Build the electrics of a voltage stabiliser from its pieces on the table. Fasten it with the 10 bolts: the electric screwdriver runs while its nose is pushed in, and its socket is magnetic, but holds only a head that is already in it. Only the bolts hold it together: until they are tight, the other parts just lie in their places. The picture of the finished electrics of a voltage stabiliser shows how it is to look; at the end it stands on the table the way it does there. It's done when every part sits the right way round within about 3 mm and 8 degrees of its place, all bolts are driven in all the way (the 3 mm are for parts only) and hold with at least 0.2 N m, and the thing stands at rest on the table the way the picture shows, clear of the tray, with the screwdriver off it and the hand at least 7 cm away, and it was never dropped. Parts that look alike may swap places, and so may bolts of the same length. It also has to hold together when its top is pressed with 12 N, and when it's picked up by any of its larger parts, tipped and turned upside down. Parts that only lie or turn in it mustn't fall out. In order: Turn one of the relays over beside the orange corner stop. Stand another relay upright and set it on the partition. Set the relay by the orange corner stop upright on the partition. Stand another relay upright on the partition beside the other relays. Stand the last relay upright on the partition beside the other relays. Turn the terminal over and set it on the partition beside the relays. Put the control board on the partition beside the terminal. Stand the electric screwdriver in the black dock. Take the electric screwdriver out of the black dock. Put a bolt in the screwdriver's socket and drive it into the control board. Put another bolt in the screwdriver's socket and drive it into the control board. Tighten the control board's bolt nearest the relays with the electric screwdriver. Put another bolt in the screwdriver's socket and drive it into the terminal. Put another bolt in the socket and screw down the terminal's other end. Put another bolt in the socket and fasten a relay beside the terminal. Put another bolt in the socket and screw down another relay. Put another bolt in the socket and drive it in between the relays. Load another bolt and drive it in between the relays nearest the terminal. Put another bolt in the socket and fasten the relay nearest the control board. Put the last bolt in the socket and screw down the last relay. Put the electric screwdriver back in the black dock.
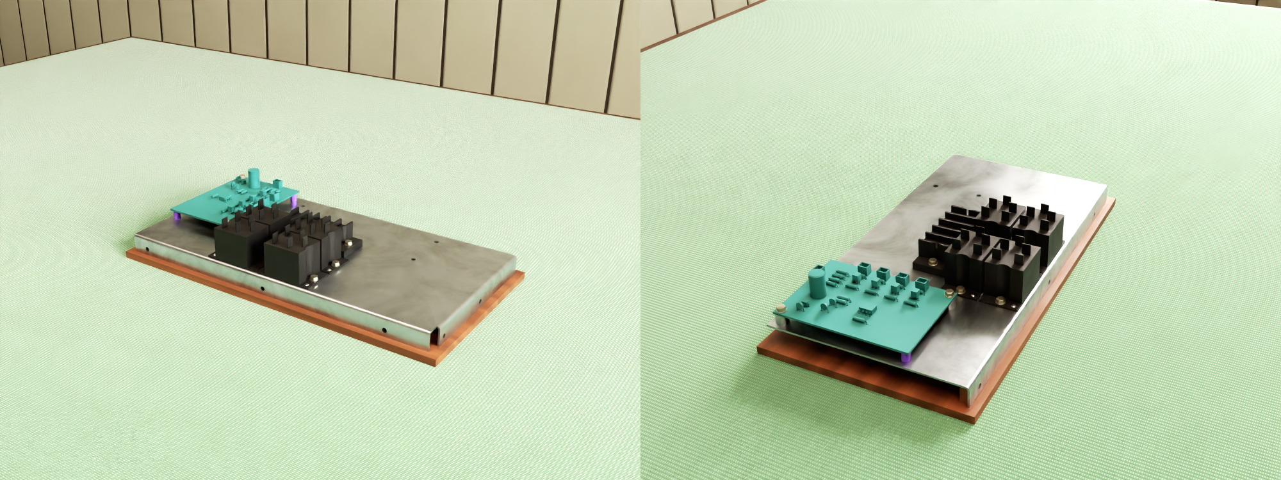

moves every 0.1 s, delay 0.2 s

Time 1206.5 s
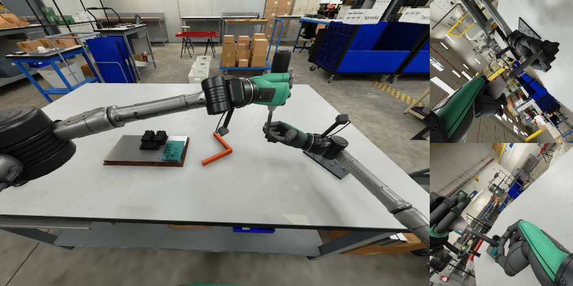C544 R544575342405493470470501595000t519540606i519552608m507545564r490543557l478541552e608578251 L548541355542506591410493542000t516438616i522453618m505468616r490462575l478464573e427539295 E502529

hold
hold
hold
Rt501510494i502491494
Rt500503498i500497498
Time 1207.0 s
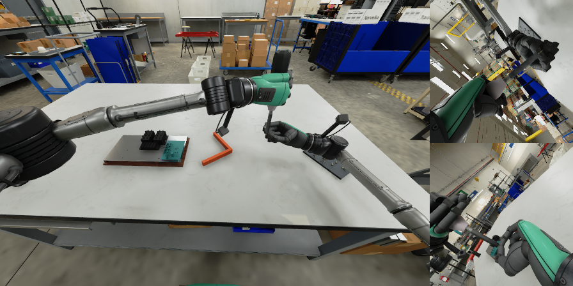C544 R544575342405493470470501595000t519540606i519552608m507545563r490543556l478541551e608578251 L548541355542506591410492542000t516438616i522453618m505468616r490462575l478464573e427539295 E502529

Rt500499500i500501500
Rt500498500
Rt500498500i500502500
Rt500497500i500503500
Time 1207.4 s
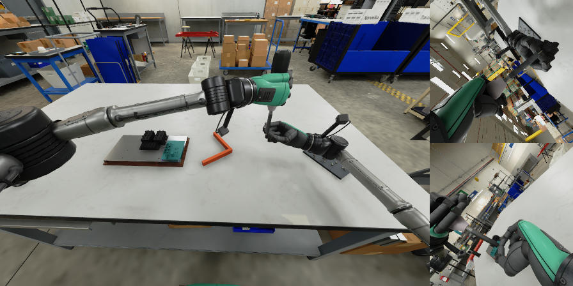C544 R544575342405493470470501595000t518539606i519552608m507545563r490543556l478541551e608578251 L548541355542506591410493542000t516438616i522453618m505468616r490462575l478464573e427539295 E502529

Rt500495500i500507500m500499502r500499502l500500501
Ri499506500m500499506r500498503
Rt499498500r500498506l501498505 L499499499499500501500
Rm500500506l501499503
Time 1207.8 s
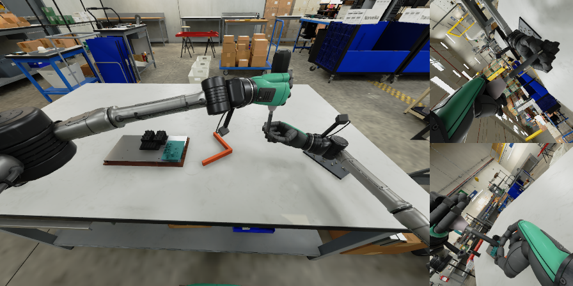C544 R544575342405493470470501595000t518536606i519556608m507545563r490543557l478541552e608578251 L548541355542505591410493542000t516438616i522453618m505468616r490462575l478464573e427539295 E502529

Rm500500506l501498504
Rm500500502r500500502l501499503
Rm500500502r500500502 L500498500
Rm500500502r500500502l500500502 L500497500
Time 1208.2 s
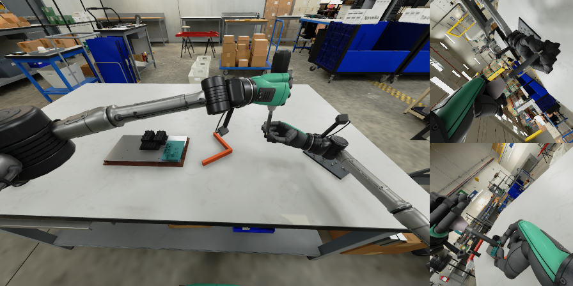C544 R544575342405493470470501595003t518534606i518560608m507544570r490541562l479540555e608578251 L548542355542506591410492542000t516438616i522453618m505468616r490462575l478464573e427538295 E502529

Rr500500502 L500496499
Rl500500501 L499494498
Rr500499501 L499493498
L499491499
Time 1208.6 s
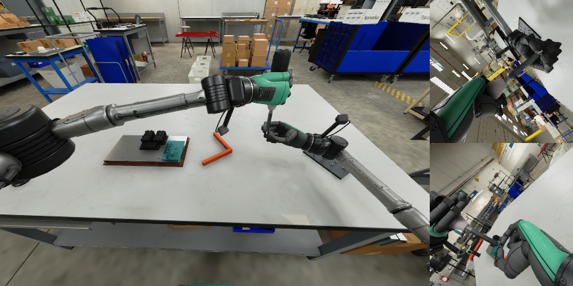C544 R544575342405493470470501595003t517534606i518560608m507543574r490541565l479539559e608578251 L548541355542506591410492542000t516438616i522453618m505468616r490462575l478464573e427538295 E502529

L499491499
L499489499
L499489499
Le500496500
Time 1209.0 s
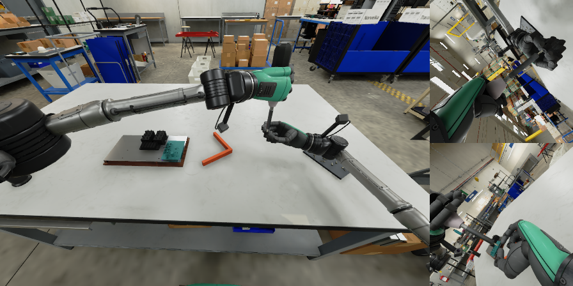C544 R544575342405493470470501595003t517534606i518560608m507543574r490540566l479539559e608578251 L547538355542506591410492542000t516438616i522453618m505468616r490462575l478464573e426535295 E502529

hold
L500499499
hold
hold
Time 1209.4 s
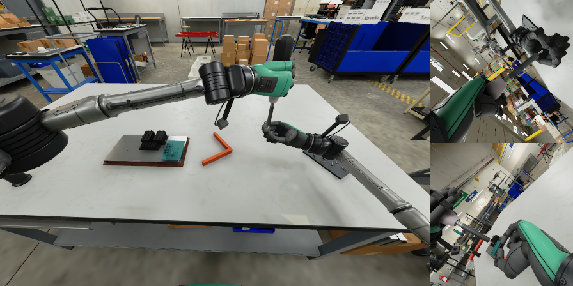C544 R544575342405493470470501595003t517534606i518560608m507543574r490540566l479539559e608578251 L547536355542506591410492542000t516438616i522453618m505468616r490462575l478464573e426534295 E502529

hold
hold
hold
hold
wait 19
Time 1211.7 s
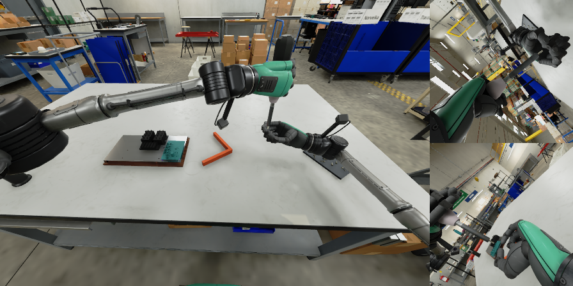C544 R544575342405493470470501595003t517534606i518560608m507543574r490540566l479539559e608578251 L547535355542506591410492542000t516438616i522453618m505468616r490462575l478464573e426534295 E502529

hold
hold
hold
hold
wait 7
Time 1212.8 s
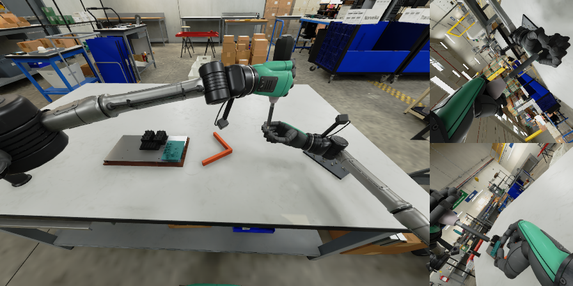C544 R544575342405493470470501595003t517534606i518560608m507543574r490540566l479539559e608578251 L547535355542506591410492542000t516438616i522453618m505468616r490462575l478464573e426534295 E502529

hold
hold
hold
hold
hold
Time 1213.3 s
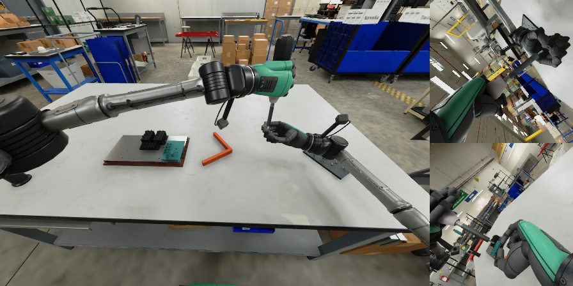C544 R544575342405493470470501595003t517534606i518560608m507543574r490540566l479539559e608578251 L547535355542506591410492542000t516438616i522453618m505468616r490462575l478464573e426534295 E502529

hold
hold
hold
hold
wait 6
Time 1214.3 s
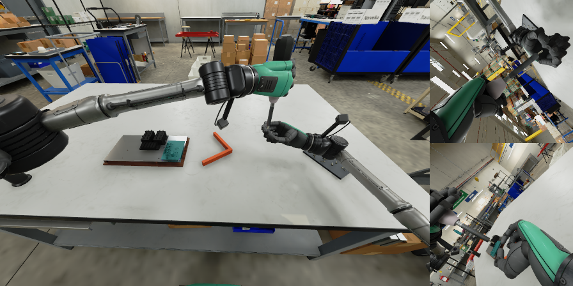C544 R544575342405493470470501595003t517534606i518560608m507543574r490540566l479539559e608578251 L547535355542506591410492542000t516438616i522453618m505468616r490462575l478464573e426534295 E502529

hold
hold
hold
hold
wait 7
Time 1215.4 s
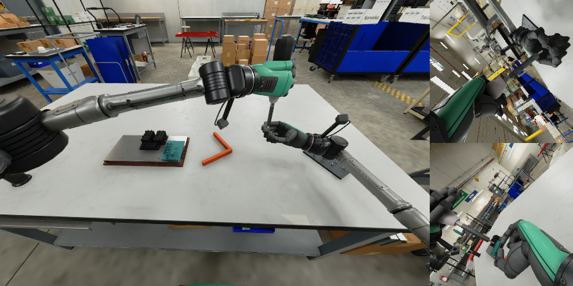C544 R544575342405493470470501595003t517534606i518560608m507543574r490540566l479539559e608578251 L547535355542506591410492542000t516438616i522453618m505468616r490462575l478464573e426534295 E502529

hold
R501499500 L498499499
R509500503500501499500 L490500501499499501500
R519500505501501497500 L480502503499497501500
R528499506503503492500 L469503505499495501500
R534499505504505487500 L462505507499493501500
R536498502505507484500 L454506509499491502500
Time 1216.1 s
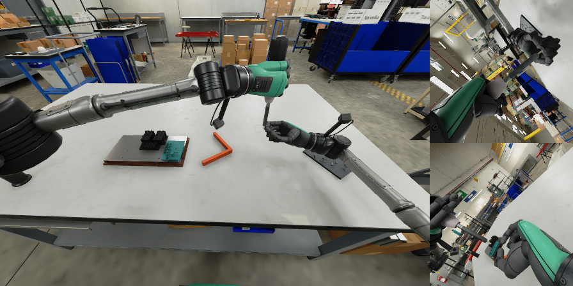C544 R548575344405494471470501596003t517534606i518560608m507543574r490540566l479539559e608577251 L543536356540506591409492541000t516438616i522453618m505468616r490462575l478464573e423534294 E502529

R534498499504507483500 L450507509499490502500
R532497497504507483500 L448508509498489502500
R532496497504507483500 L448510509498488502500
R530497497503506483500 L449509509498487502500
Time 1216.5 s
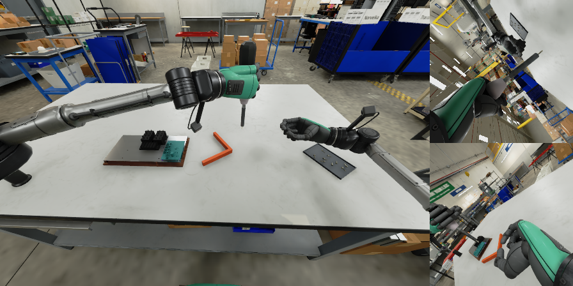C544 R562576345403516479479501598003t517534606i518560608m507543574r490540566l479539559e615570248 L524539360529507595405490530000t516438616i522453618m505468616r490462575l478464573e411537288 E502529

R528498496502506483500 L450508509498487502500
R527498497502507483500 L450507509498487502500
R527497497502507482500e514473486 L449507509499487502500
R526497498502507482500 L448508509499487502500
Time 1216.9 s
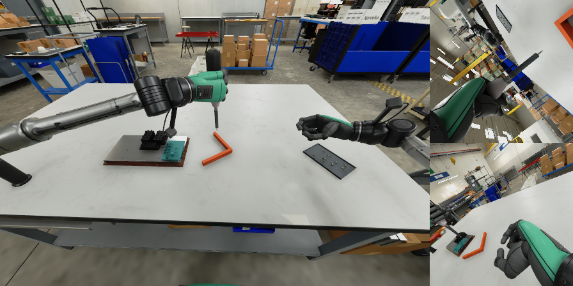C544 R574576344408537488488501599003t517534606i518560608m507543574r490540566l479539559e623561241 L505543364514509599402488515000t516438616i522453618m505468616r490462575l478464573e400540280 E502529

R526497498501507483500 L448509510498487501500
R526499498501506483500 L449510510498488501500
R526500498500506482500 L451509510498489501500
R525500498500507482500 L454508509498490501500
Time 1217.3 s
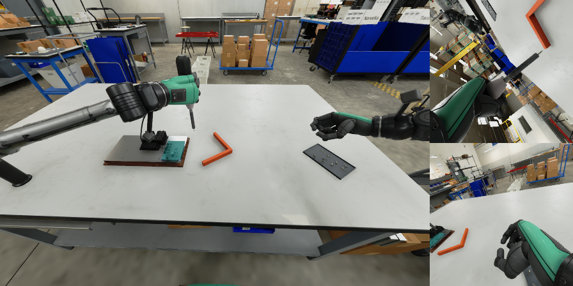C543 R587576344422562500500500600003t517534606i518560608m507543574r490540566l479539559e628551236 L480548369494511599401486495000t516438616i522453618m505468616r490462575l478464573e392541271 E502529

R525499498499507482500 L458507509498492501500
R525499498499507482500 L465508507499493501500
R526499499499507483500 L473509505499495501500
R526502498498507483500 L484512503499497500500
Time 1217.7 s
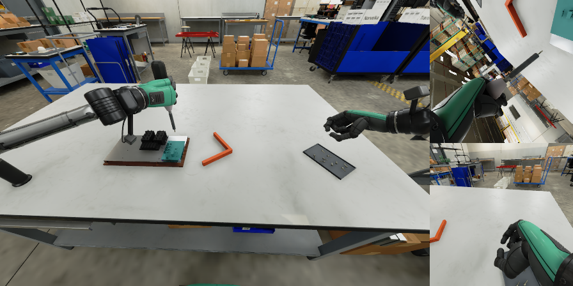C543 R598577344440580506509499600003t517534606i518560608m507543574r490540566l479539559e630544232 L460552373480512597403484482000t516438616i522453618m505468616r490462575l478464573e386541264 E502529

R526506498497507482500 L493513501
R522513499497507482500 L499508499
R518519500497506483500
R510526499496506483500
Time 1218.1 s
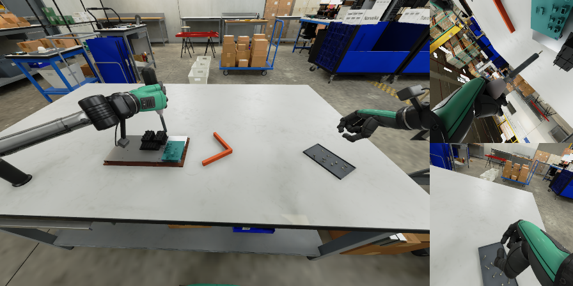C543 R609578343460591508518499598003t517534606i518560608m507543574r490540566l479539559e630540231 L452556375475512596404484477000t516438616i522453618m505468616r490462575l478464573e385543261 E502529

R504531498496507483500
R500531499496506485500
R499528500497505488500
R499522500498503492500
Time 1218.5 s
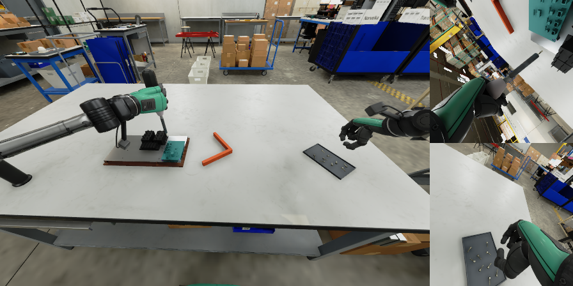C543 R616590343487599505528498596003t517534606i518560608m507543574r490540566l479539559e630543233 L452558375475512596404484477000t516438616i522453618m505468616r490462575l478464573e385543261 E502529

R500517499499501496500
R500509498
R500503498500500499500
hold
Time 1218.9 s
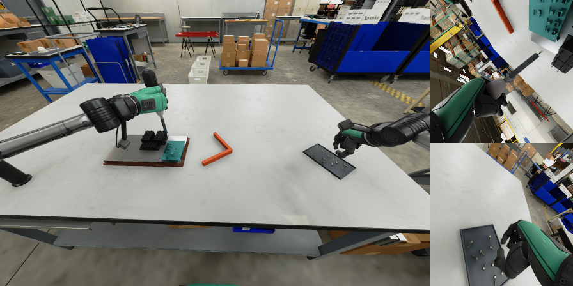C544 R616600343500600502532498595003t517534606i518560608m507543574r490540566l479539559e628548235 L452558375475512596404484477000t516438616i522453618m505468616r490462575l478464573e385543261 E502529

hold
R500499500
hold
hold
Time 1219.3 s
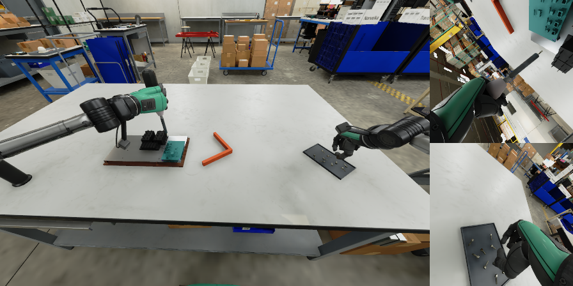C543 R616601343501600502532498595003t517534606i518560608m507543574r490540566l479539559e628548235 L452558375475512596404484477000t516438616i522453618m505468616r490462575l478464573e385543261 E502529

hold
hold
hold
hold
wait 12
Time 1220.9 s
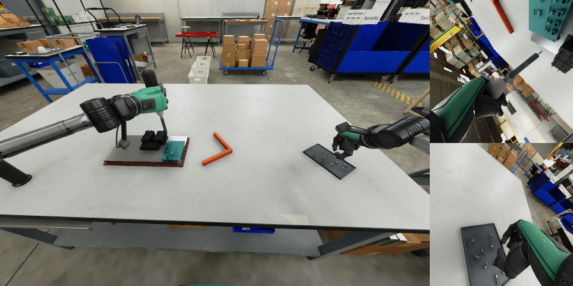C543 R616601343501600502532498595003t517534606i518560608m507543574r490540566l479539559e628548235 L452558375475512596404484477000t516438616i522453618m505468616r490462575l478464573e385543261 E502529

hold
hold
hold
hold
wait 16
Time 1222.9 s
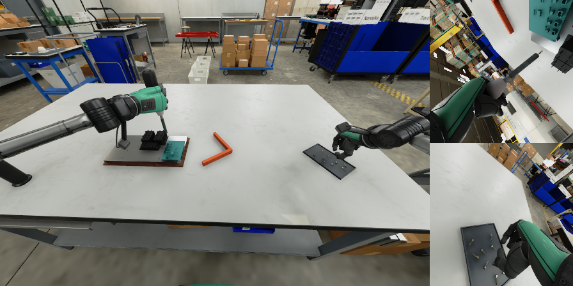C543 R616601343501600502532498595003t517534606i518560608m507543574r490540566l479539559e628548235 L452558375475512596404484477000t516438616i522453618m505468616r490462575l478464573e385543261 E502529

hold
hold
hold
hold
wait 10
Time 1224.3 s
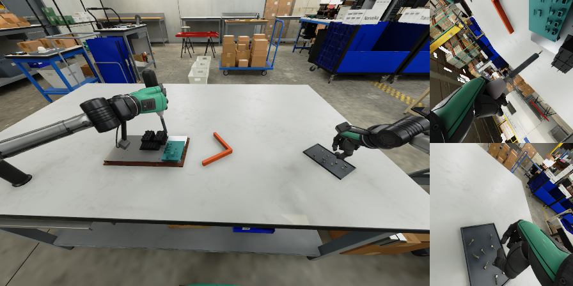C543 R616601343501600502532498595003t517534606i518560608m507543574r490540566l479539559e628548235 L452558375475512596404484477000t516438616i522453618m505468616r490462575l478464573e385543261 E502529

hold
hold
hold
hold
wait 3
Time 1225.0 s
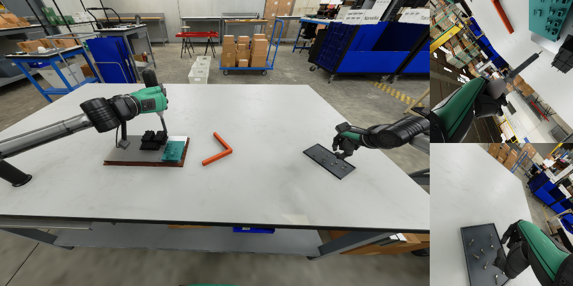C543 R616601343501600502532498595003t517534606i518560608m507543574r490540566l479539559e628548235 L452558375475512596404484477000t516438616i522453618m505468616r490462575l478464573e385543261 E502529

hold
hold
hold
hold
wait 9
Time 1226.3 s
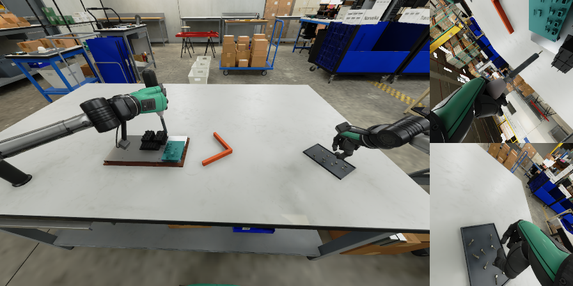C543 R616601343501600502532498595003t517534606i518560608m507543574r490540566l479539559e628548235 L452558375475512596404484477000t516438616i522453618m505468616r490462575l478464573e385543261 E502529

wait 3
L501500499
L501501498
L501503497
L501504498
L500505499
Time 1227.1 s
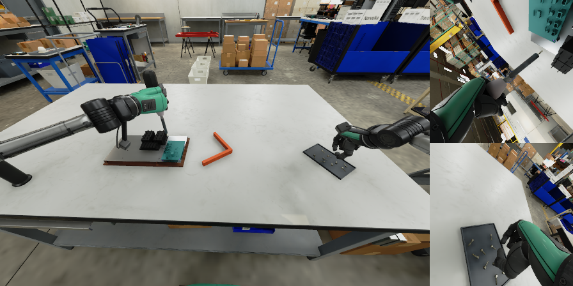C543 R616601343501600502532498595003t517534606i518560608m507543574r490540566l479539559e628548235 L452558375475512596404484477000t516438616i522453618m505468616r490462575l478464573e385543261 E502529

L500505499
L500505499
L501504499
L501504499
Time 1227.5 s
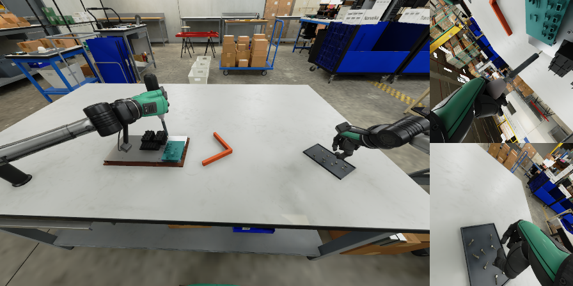C543 R616601343501600502532498595003t517534606i518560608m507543574r490540566l479539559e628548235 L452560374475512596404484477000t516438616i522453618m505468616r490462575l478464573e385545261 E502529

L500504499
L500504499
L500504499
L500502500
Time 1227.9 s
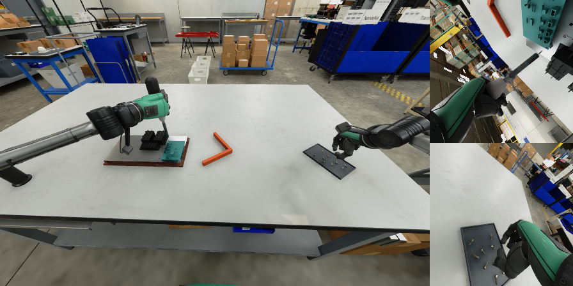C543 R616601343501600502532498595003t517534606i518560608m507543574r490540566l479539559e628548235 L452563374475512596404484477000t516438616i522453618m505468616r490462575l478464573e385546261 E502529

hold
hold
L500499498
L500500498
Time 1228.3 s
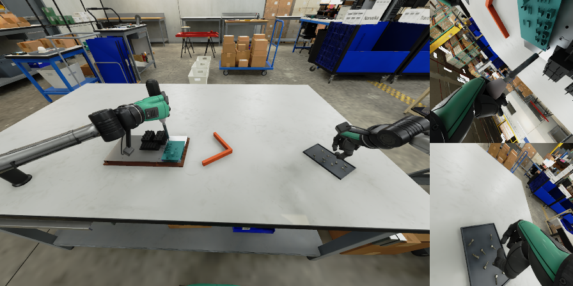C543 R616601343501600502532498595003t517534606i518560608m507543574r490540566l479539559e628548235 L452564374475512596404484477000t516438616i522453618m505468616r490462575l478464573e385546261 E502529

L500501499
hold
hold
hold
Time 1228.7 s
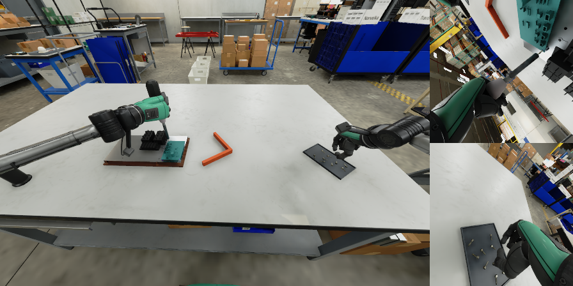C543 R616601343501600502532498595003t517534606i518560608m507543574r490540566l479539559e628548235 L452565374475512596404484477000t516438616i522453618m505468616r490462575l478464573e385547261 E502529

hold
hold
hold
hold
hold
hold
hold
hold
hold
hold
hold
Lm500500501
hold
Lm500501500
hold
Lm499502499
hold
hold
Lm500501499
Lm500500499
hold
Lm500501500
hold
Lt509489493
Lm500501499
Lm499502498
hold
Lm500501499
Lm500500501
hold
Lm500501499
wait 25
Lm500501500
hold
hold
Lm499501499
hold
hold
Lm500500501
hold
hold
Lm500501499
hold
hold
hold
hold
hold
hold
hold
hold
Lm500501499
hold
hold
hold
hold
L501500500
hold
L501500500
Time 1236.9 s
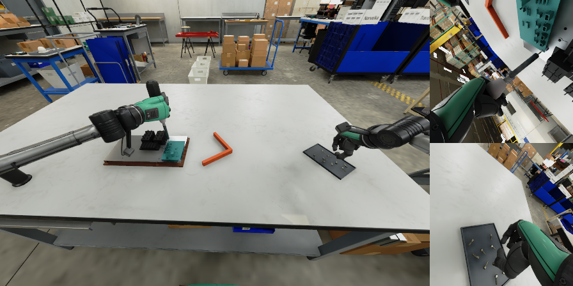C543 R616601343501600502532498595003t517534606i518560608m507543574r490540566l479539559e628548235 L452565374475512596404484477000t516438616i522453618m505468616r490462575l478464573e385547261 E502529

L500500499
hold
hold
L500501499
hold
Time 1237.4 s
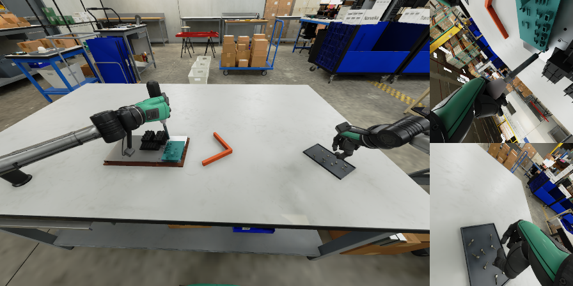C543 R616601343501600502532498595003t517534606i518560608m507543574r490540566l479539559e628548235 L453565374475512596404484477000t516438616i522453618m505468616r490462575l478464573e385547261 E502529

L500499500
hold
hold
hold
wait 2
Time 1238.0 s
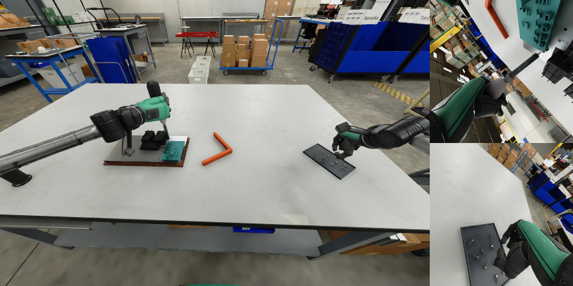C543 R616601343500600502532498595003t517534606i518560608m507543574r490540566l479539559e628548235 L452565375475513596404484477000t516438616i522453618m505468616r490462575l477464573e385547261 E502529

hold
hold
hold
hold
hold
hold
Lm500501500
hold
hold
Lm499501499
hold
hold
Lm500500501
hold
hold
Lm500501499
hold
hold
hold
hold
hold
hold
hold
hold
hold
hold
hold
hold
hold
hold
Lm500501499
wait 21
Lm500501500
hold
hold
Lm499501499
hold
hold
Lm500500501
hold
hold
Lm500501499
hold
hold
hold
hold
hold
hold
hold
hold
hold
hold
hold
hold
hold
hold
hold
L501500500
L500500501
Lm500501499
L499499499
hold
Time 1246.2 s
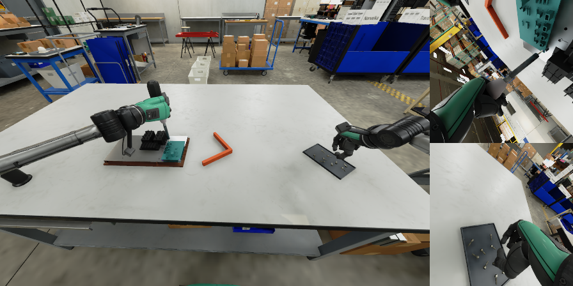C543 R616601343501600502532498595003t517534606i518560608m507543574r490540566l479539559e628548236 L453565375475513596404484477000t516438616i522453618m504468616r490462575l477464573e386547262 E502529

hold
L500499498
L501499498
L502499499
L502499500
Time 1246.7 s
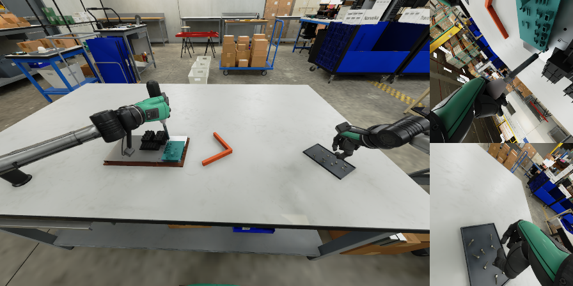C543 R616601343500600502532498595003t517534606i518560608m507543574r490540566l479539559e628548235 L452565375475513596404484477000t516438616i522453618m505468616r490462575l477464573e385547261 E502529

hold
L500499501
hold
L499500500
